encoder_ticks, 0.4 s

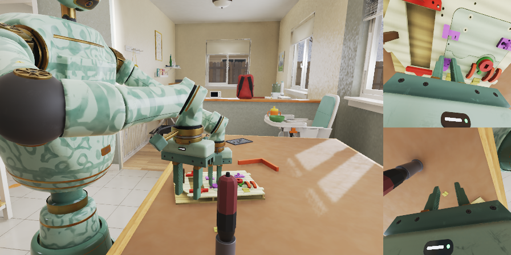R joints 74 44 -80 109 108 -109 29, 445 -193 152, 0 1 -100, -94 35 0, 36. L joints 61 25 -76 82 90 -101 11, 489 130 37, 0 0 -100, 97 25 0, 17. Torso joints 339. Base. Camera 529 -715 410, -14 97 -20, 99 14 0
2895,2551,1138,3288,3277,812,2373,36,2743,2335,1185,2986,3067,904,2172,17,339,0,0,2048

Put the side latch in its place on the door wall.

2895,2551,1138,3289,3276,812,2373,36,2740,2335,1185,2985,3063,907,2170,32,339,0,0,2048
